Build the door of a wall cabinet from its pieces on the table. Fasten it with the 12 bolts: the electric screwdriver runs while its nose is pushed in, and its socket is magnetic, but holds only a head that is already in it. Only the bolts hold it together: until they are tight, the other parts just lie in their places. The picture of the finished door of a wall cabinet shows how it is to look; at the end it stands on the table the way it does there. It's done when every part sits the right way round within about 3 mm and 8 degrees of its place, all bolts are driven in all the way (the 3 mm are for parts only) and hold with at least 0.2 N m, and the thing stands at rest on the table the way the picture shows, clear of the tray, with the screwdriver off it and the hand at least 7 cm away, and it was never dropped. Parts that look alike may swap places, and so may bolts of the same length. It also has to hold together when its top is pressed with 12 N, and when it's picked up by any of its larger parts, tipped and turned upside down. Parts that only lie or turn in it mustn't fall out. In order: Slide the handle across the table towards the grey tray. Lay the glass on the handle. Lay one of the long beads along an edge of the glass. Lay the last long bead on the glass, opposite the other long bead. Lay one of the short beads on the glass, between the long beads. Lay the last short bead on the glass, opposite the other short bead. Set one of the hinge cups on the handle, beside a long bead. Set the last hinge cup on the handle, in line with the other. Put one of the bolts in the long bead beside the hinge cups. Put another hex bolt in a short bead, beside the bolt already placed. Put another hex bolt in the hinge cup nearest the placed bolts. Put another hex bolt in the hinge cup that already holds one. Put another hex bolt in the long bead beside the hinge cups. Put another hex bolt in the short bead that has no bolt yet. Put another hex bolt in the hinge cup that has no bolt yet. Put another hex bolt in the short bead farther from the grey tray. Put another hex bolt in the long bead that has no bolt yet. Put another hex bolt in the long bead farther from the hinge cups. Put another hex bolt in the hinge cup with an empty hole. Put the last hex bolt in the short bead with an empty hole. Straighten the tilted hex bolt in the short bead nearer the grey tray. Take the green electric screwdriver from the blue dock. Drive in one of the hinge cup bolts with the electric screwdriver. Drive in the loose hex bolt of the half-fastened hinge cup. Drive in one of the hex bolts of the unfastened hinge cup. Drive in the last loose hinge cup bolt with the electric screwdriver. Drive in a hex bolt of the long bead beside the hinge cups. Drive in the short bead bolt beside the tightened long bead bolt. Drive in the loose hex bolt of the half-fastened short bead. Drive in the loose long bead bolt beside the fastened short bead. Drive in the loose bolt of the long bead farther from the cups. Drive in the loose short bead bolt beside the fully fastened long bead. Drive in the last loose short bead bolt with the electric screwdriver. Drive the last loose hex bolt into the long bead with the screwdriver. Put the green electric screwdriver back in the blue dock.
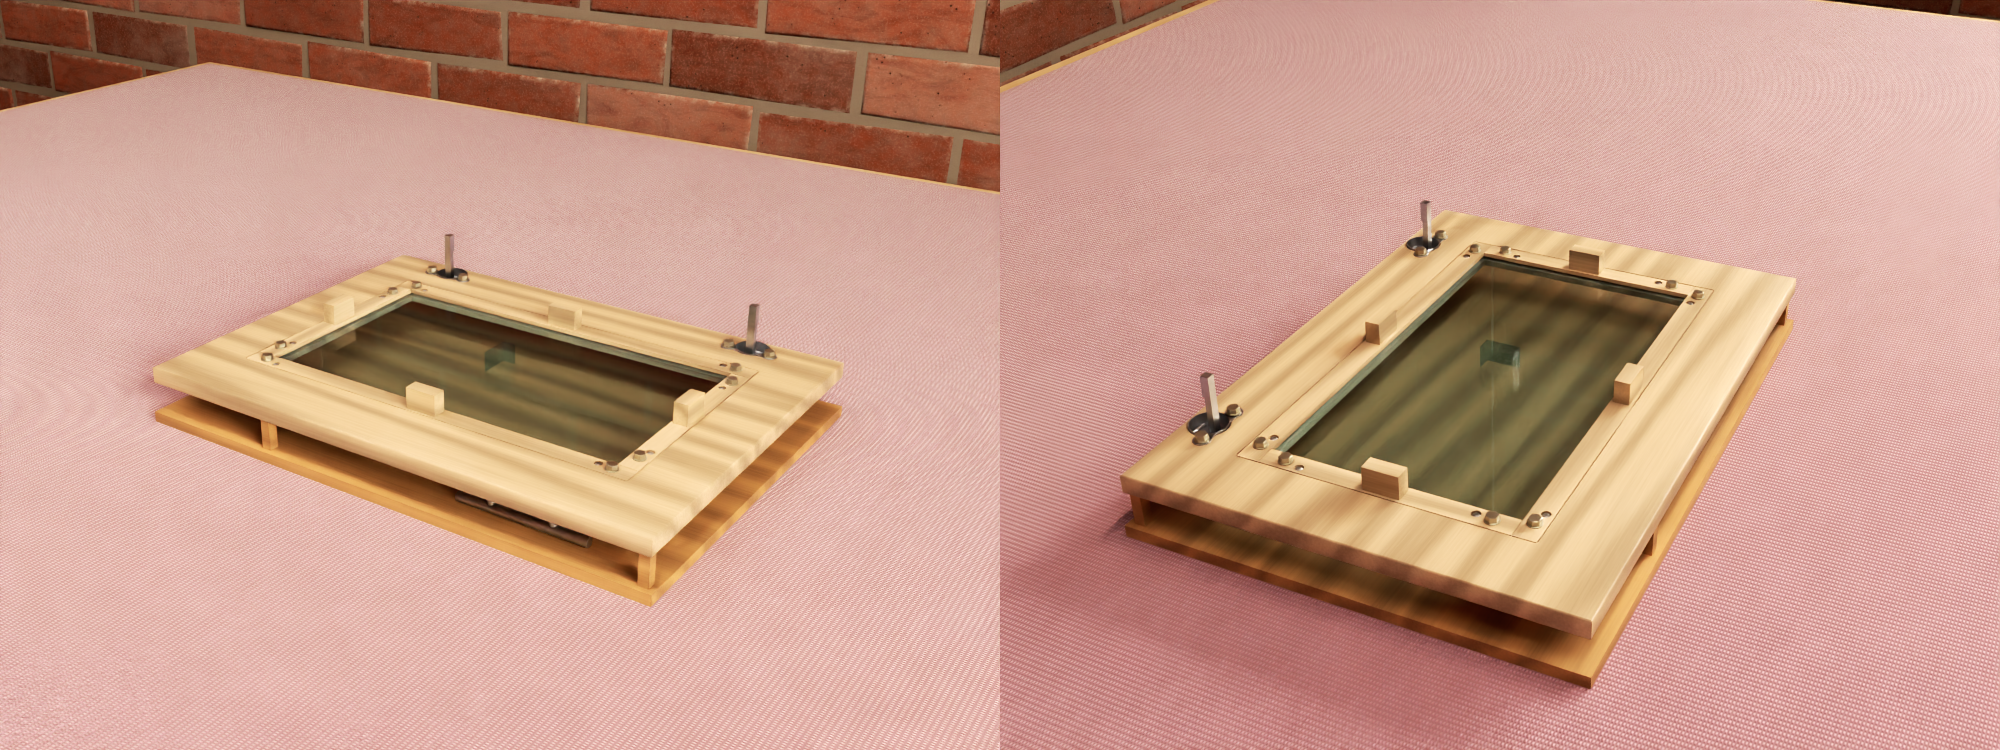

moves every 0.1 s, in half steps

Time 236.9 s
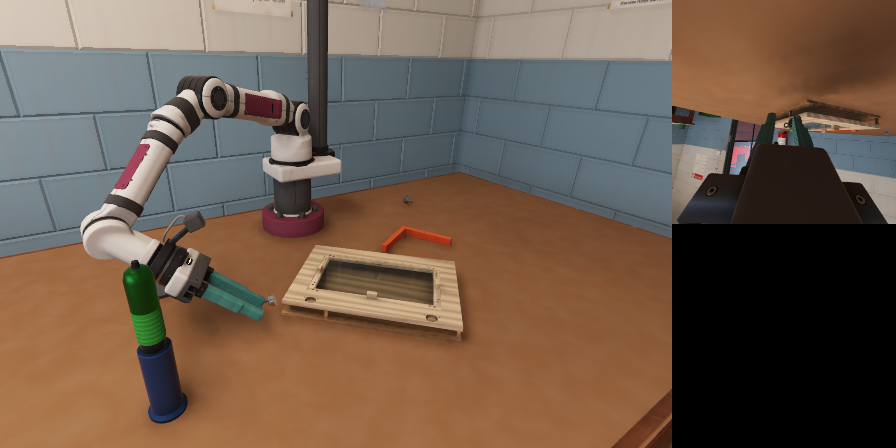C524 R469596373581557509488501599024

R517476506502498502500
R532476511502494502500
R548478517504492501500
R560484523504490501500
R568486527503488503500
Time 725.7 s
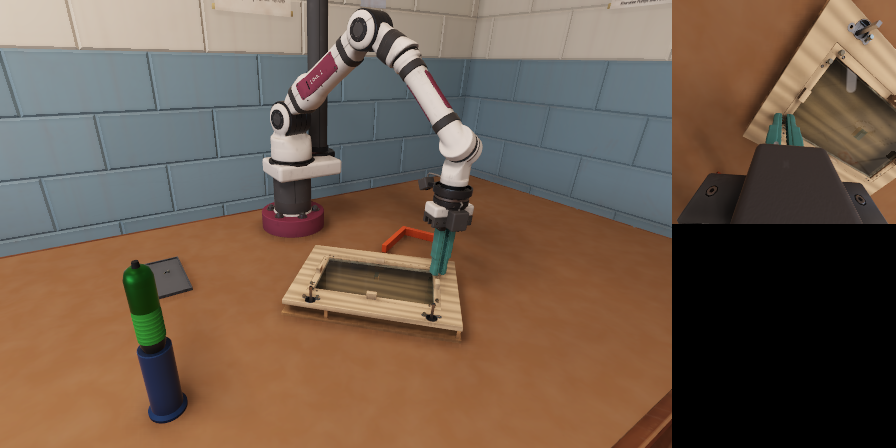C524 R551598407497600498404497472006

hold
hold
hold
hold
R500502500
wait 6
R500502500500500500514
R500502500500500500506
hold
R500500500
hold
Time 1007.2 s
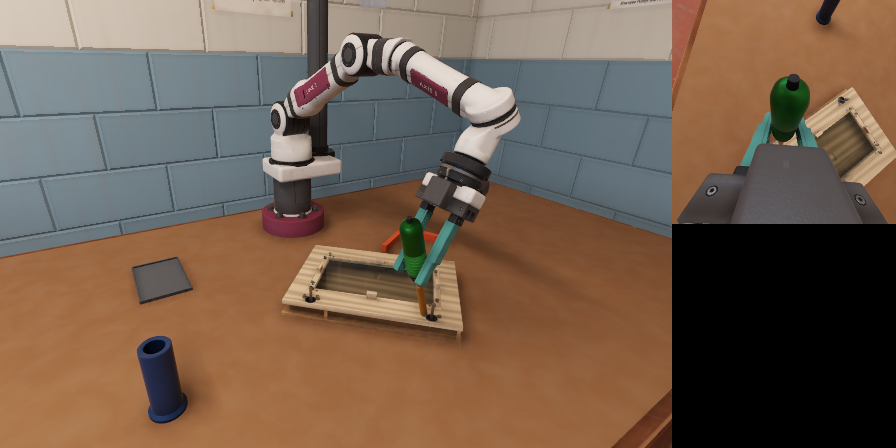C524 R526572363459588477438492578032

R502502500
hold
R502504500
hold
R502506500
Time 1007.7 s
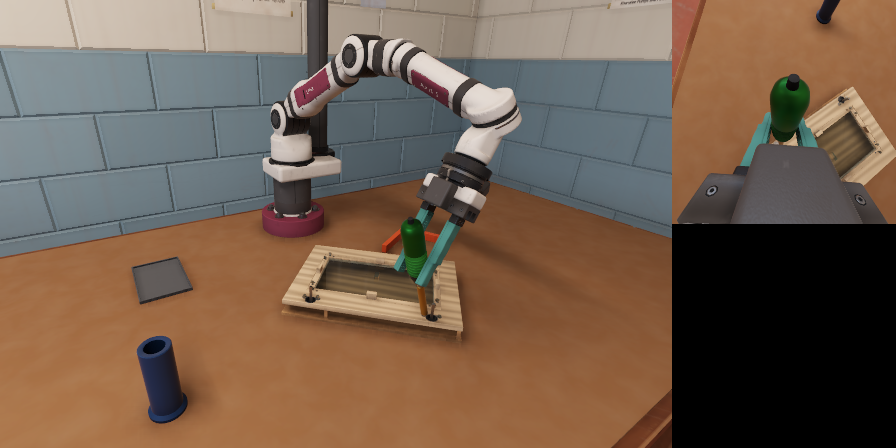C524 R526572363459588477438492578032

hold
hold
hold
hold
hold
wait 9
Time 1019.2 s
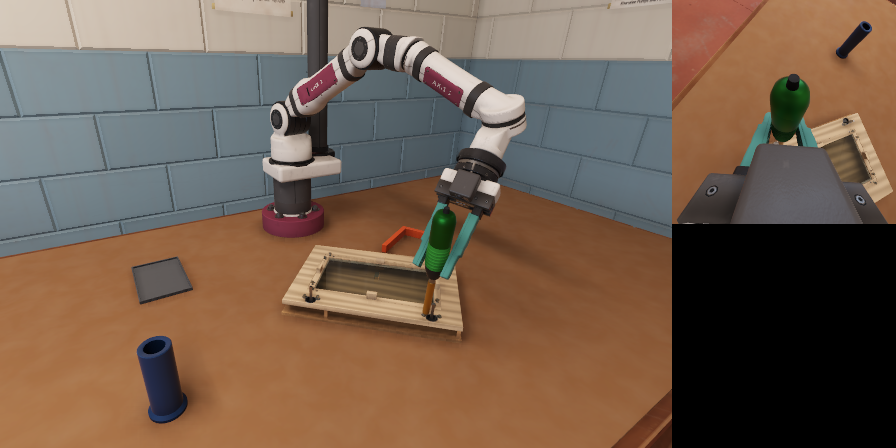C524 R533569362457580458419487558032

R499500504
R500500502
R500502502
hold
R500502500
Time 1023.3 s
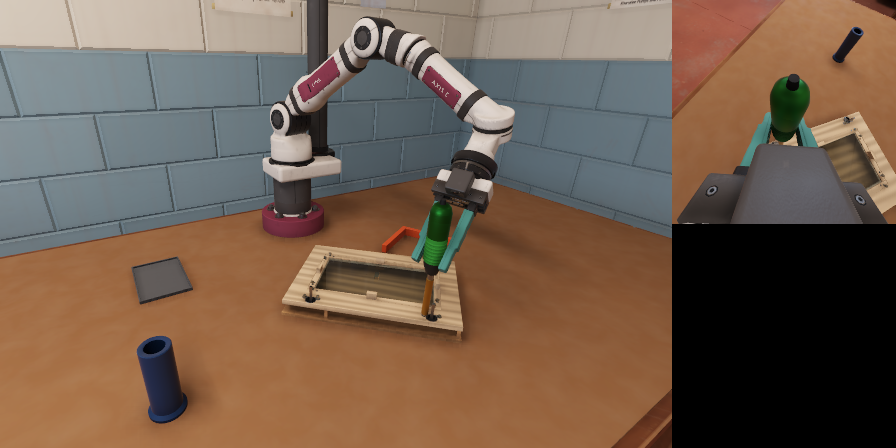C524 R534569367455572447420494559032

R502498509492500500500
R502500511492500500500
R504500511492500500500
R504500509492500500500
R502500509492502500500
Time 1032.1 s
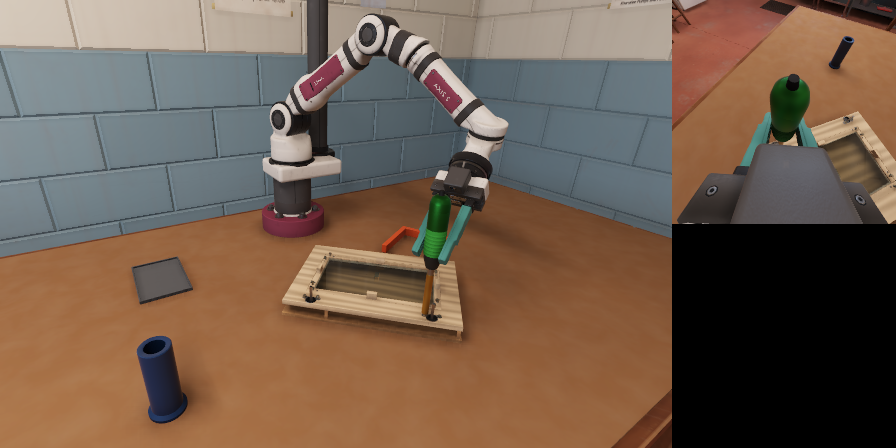C524 R534569371454563438420499560032

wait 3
R502504502
hold
R502506502
R502506500
R502506500
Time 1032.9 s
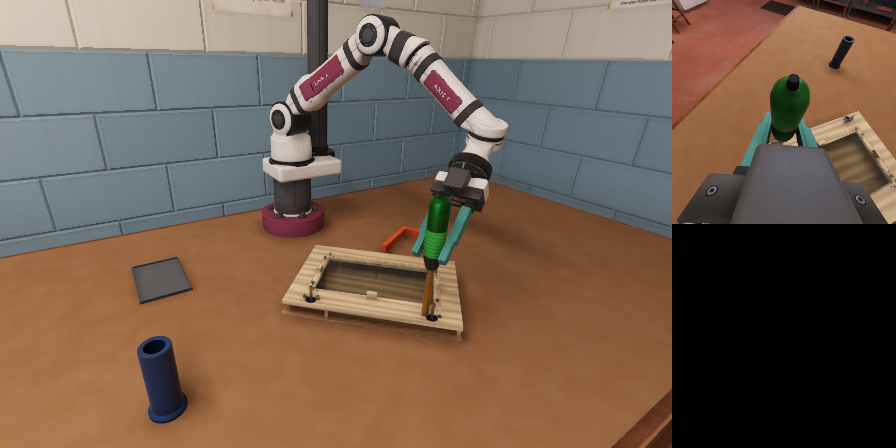C524 R534569371453563438420499560032

R502506500
hold
R502506502
hold
hold
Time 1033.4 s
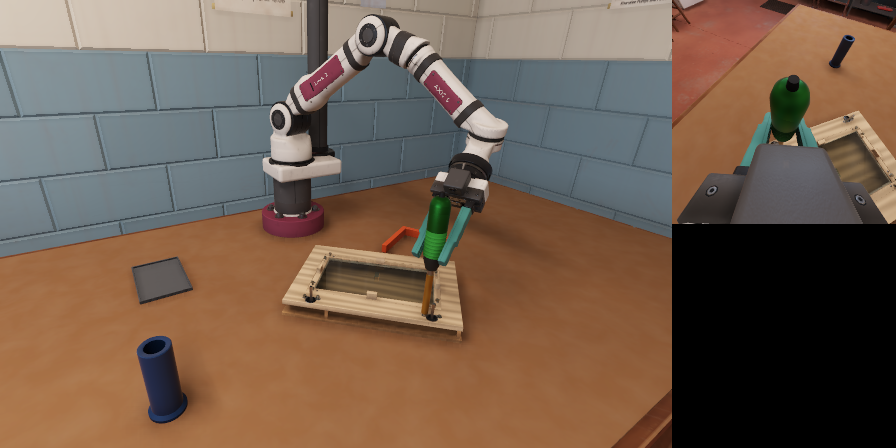C524 R535569372454563438420499560032

hold
hold
hold
hold
hold
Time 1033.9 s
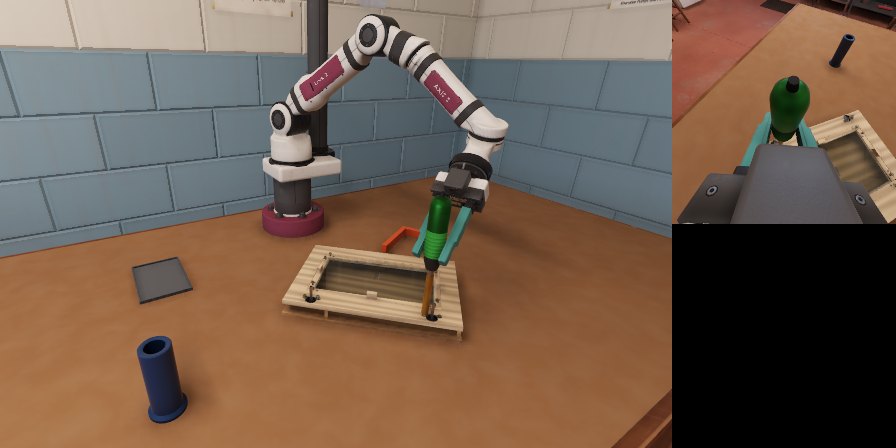C524 R535569372454564439420499560032

hold
hold
hold
R500504498
hold
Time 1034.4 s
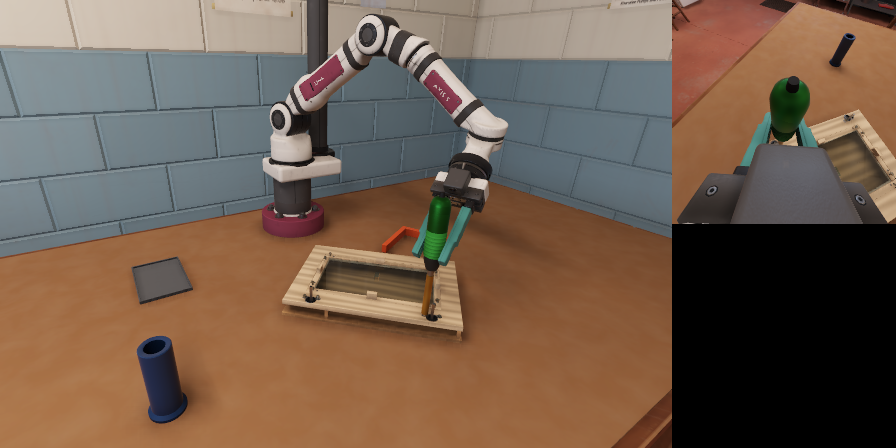C524 R535570372454564439420499560032

hold
hold
hold
hold
hold
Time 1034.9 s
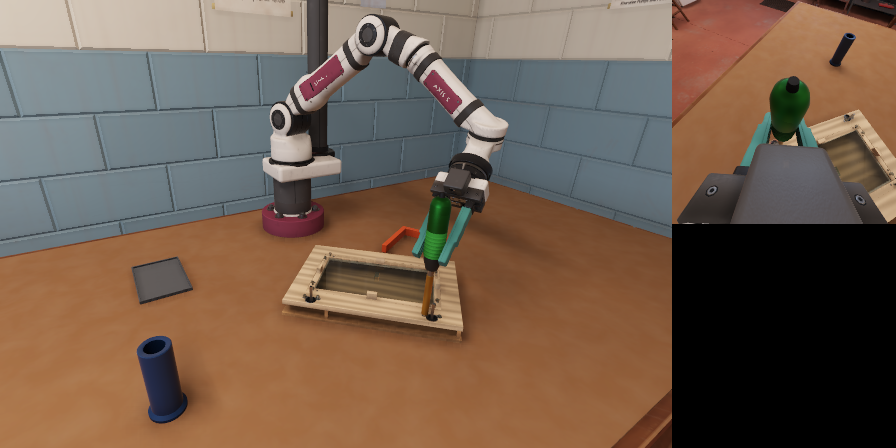C524 R535570372454565439420499560032

hold
hold
hold
hold
hold
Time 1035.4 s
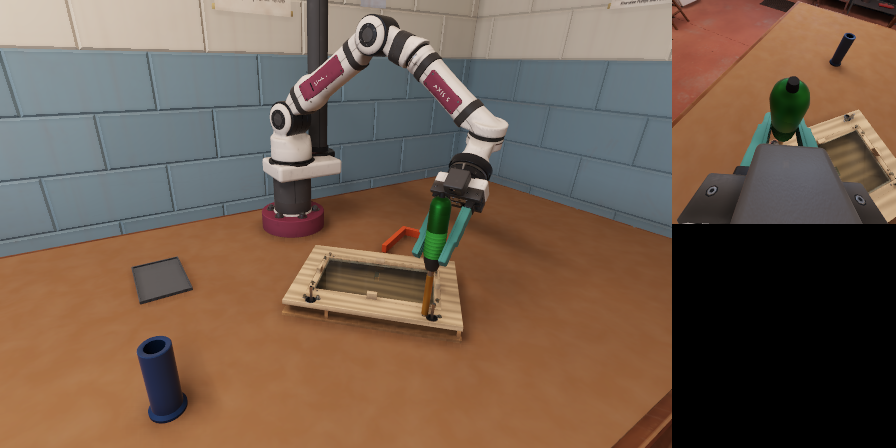C524 R535570372454565439420499560032

hold
hold
hold
hold
hold
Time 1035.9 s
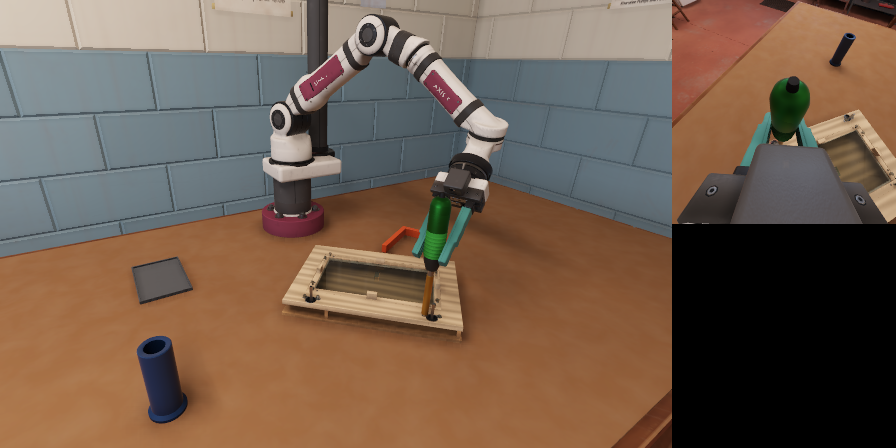C524 R535570372454565439420499560032

hold
hold
hold
hold
hold
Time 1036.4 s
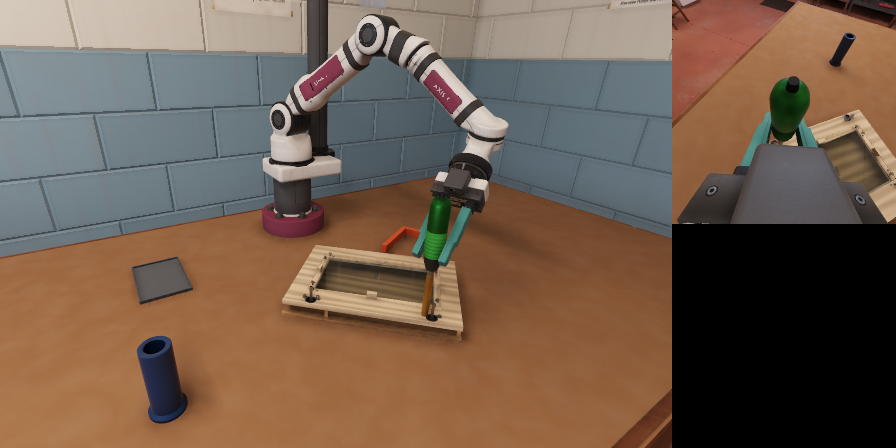C524 R535570372454565439420499560032

hold
hold
hold
hold
hold
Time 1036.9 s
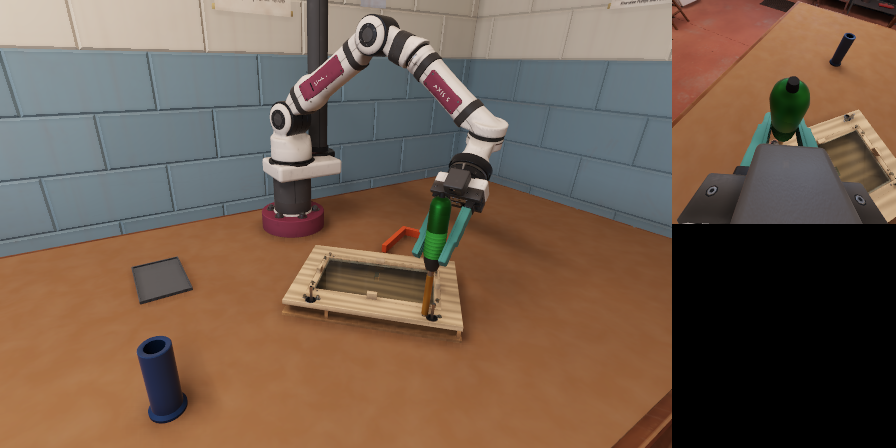C524 R535570372454565439420499560032

R498506498
hold
R498506498
hold
R498506498
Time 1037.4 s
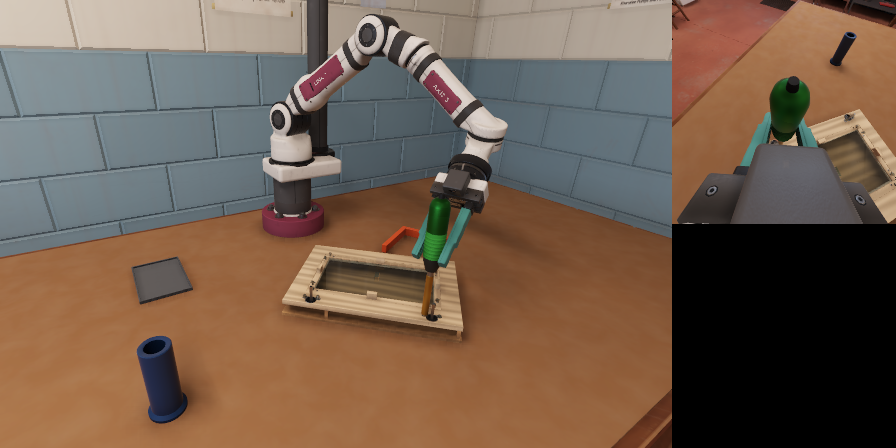C524 R535570372454565439420499560032

hold
hold
R499504496
hold
hold
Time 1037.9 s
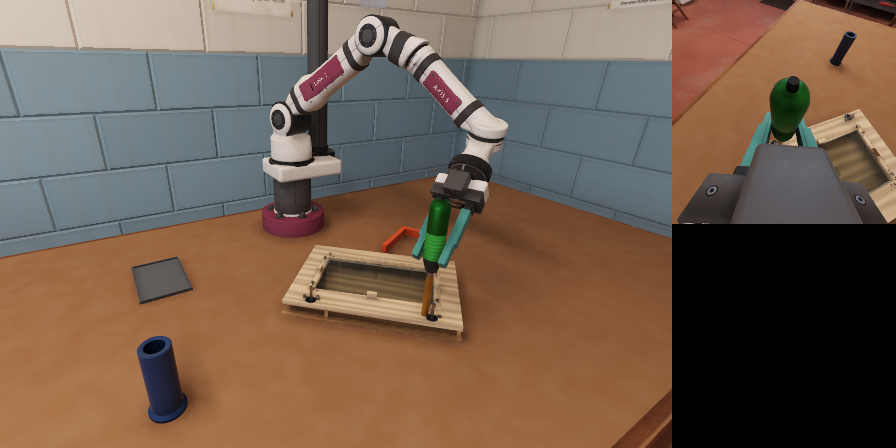C524 R535570371454565439420499560032

R498504498
hold
hold
R498506498
hold
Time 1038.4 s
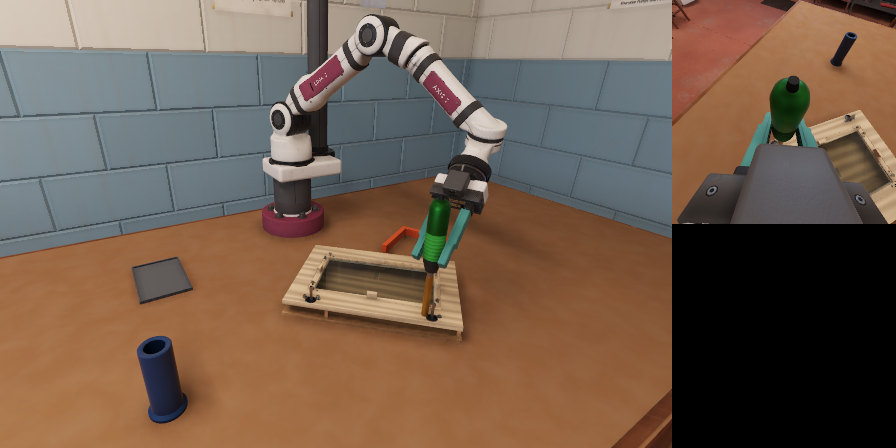C524 R535570371454565439419499559031

hold
hold
hold
hold
hold
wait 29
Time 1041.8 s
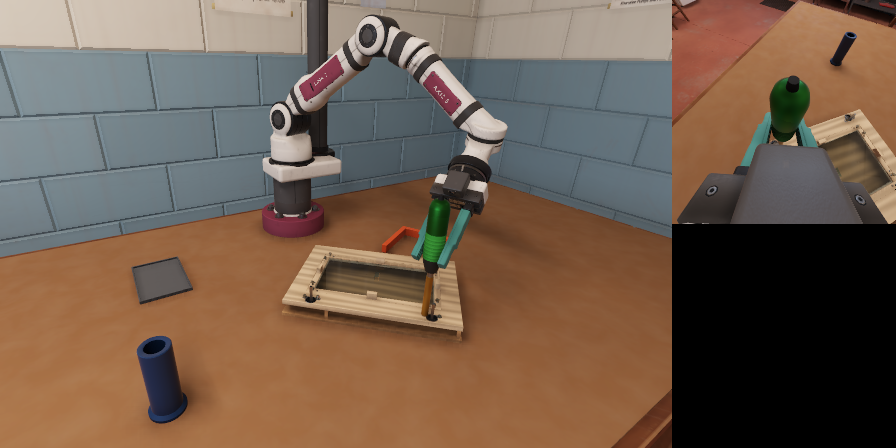C524 R534570371454565439420499560031

hold
hold
hold
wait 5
R498504500
R498502502
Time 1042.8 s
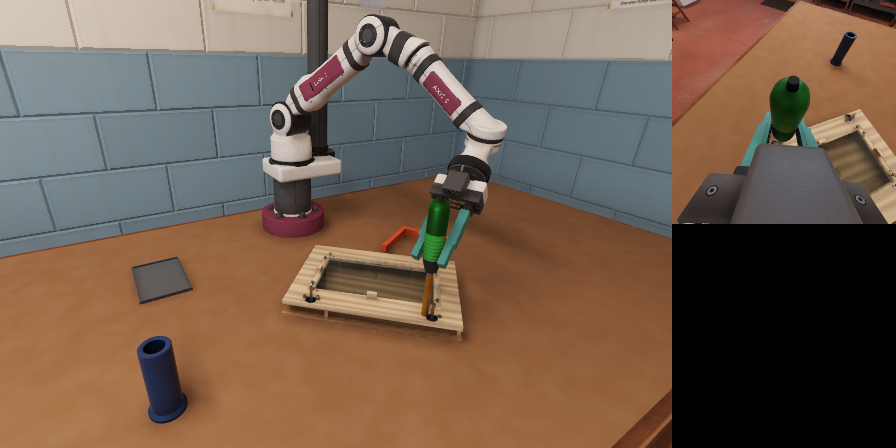C524 R534570371454565439420500560031

R495502503498500498500
R493504505497500495500
R490504506497500493500
R489504506495502493500
R489504506495502493500
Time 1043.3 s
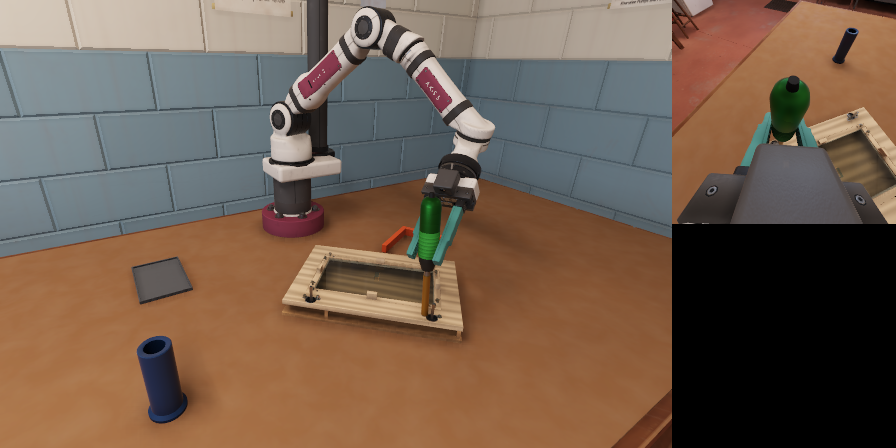C524 R533570373459564435420508559031

R489502506495502493500
R489504506495500493500
R489504506495500493500
R490504508495502493500
R490506508495502493500
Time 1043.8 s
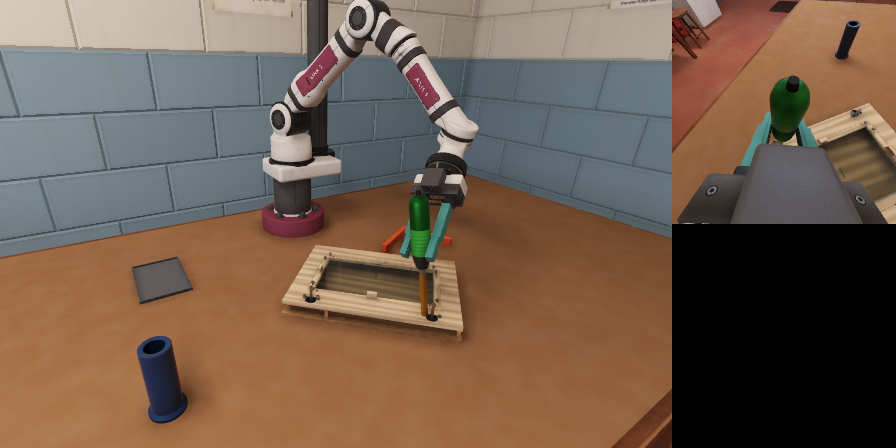C524 R531570374464563432420517558031

R488506508496502491500
R489506506496502491500
R490506506496502491500
R490506506495500493500
R490506508496500491500
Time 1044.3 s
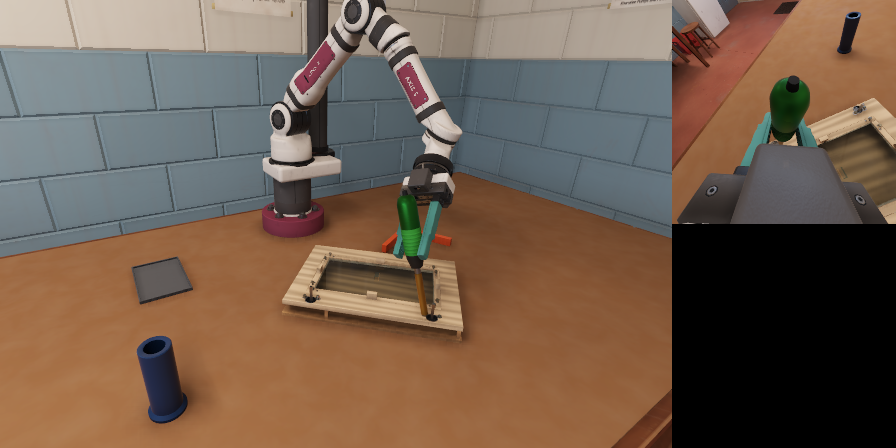C524 R528571376470561427422529556031

R490506508496502491500
R490506506495502493500
R493508505497500493500
R493506503499500496500
R495506503499500496500
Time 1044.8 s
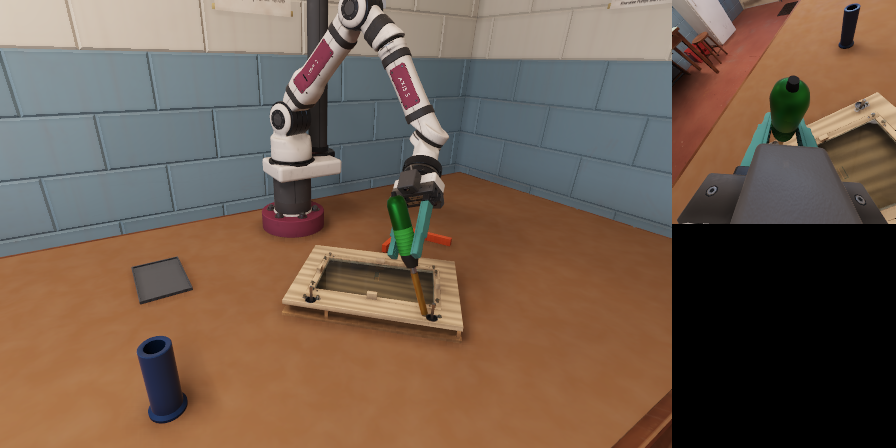C524 R526572378473560424425537555031

hold
hold
R500504500502500500500
hold
R498502498
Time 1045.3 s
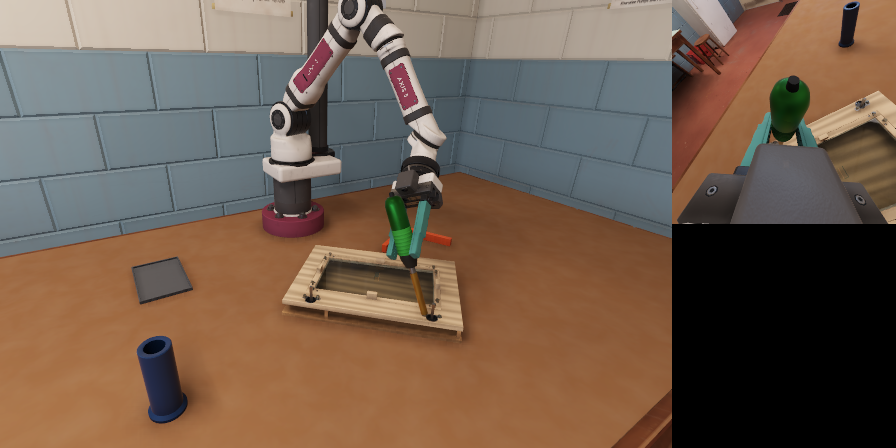C524 R526572378474559424426538555031

R498500500
R500500500
R500500500
R500498500
R498496500
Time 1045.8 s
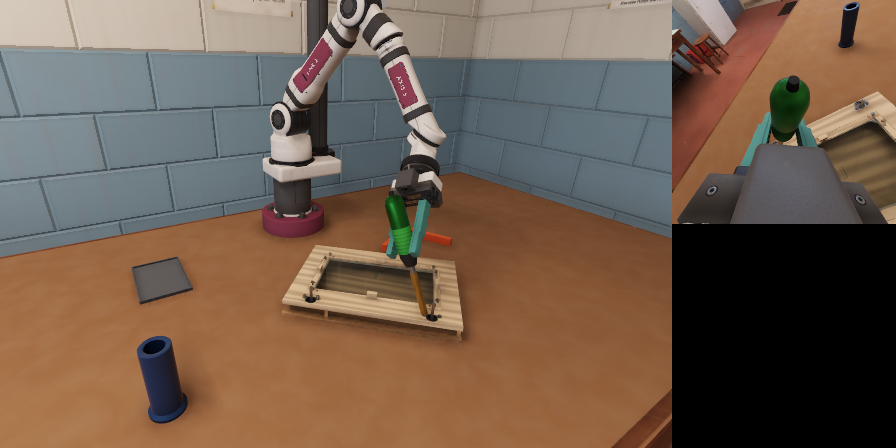C524 R526572378474560424426538555031

R498494502
R498492502
hold
hold
hold
R500498500
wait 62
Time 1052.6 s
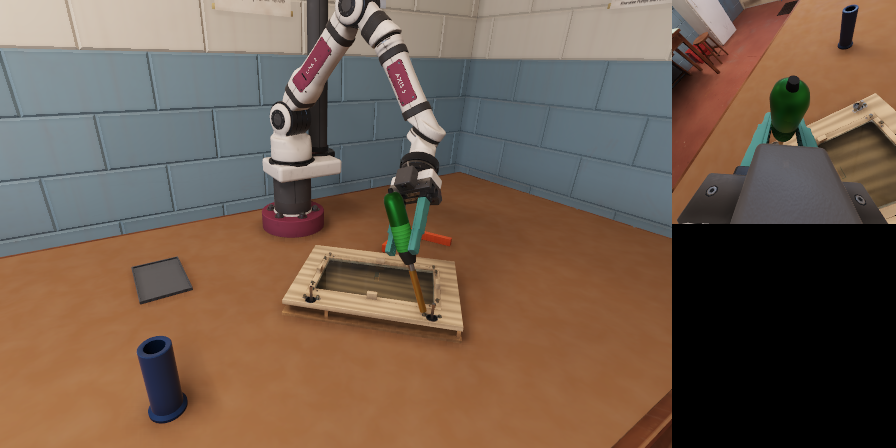C524 R525571378474560424426538555031

R493490503
R482478506500502502500
R460476514498506508500
R435480518499510514500
R414482526500512518500
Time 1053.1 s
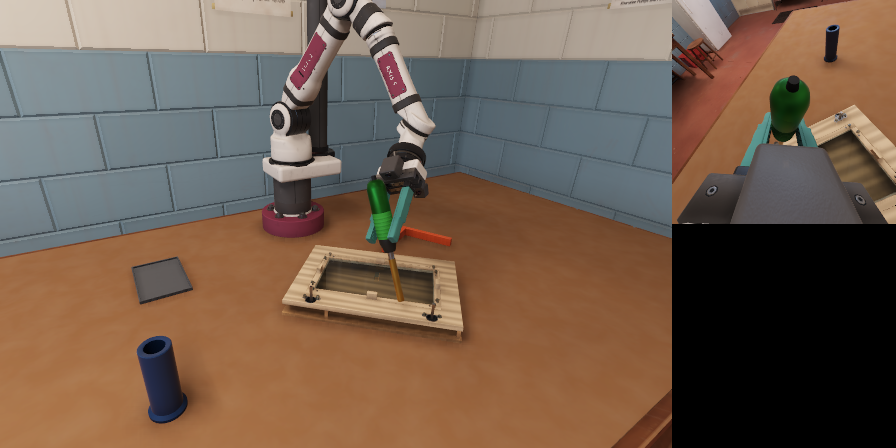C524 R515566381467558425426533558031

R401484532499514522500
R399488533501516525500
R401492532501516523500
R419496525502514519500
R443500518503510515500
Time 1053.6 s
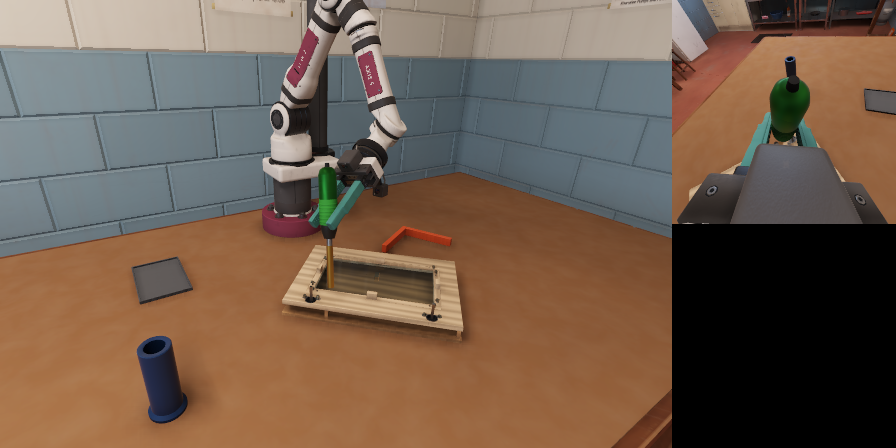C524 R491564389449551431428519567031

R467506511502506511500
R489512506
R497510503500502502500
hold
hold
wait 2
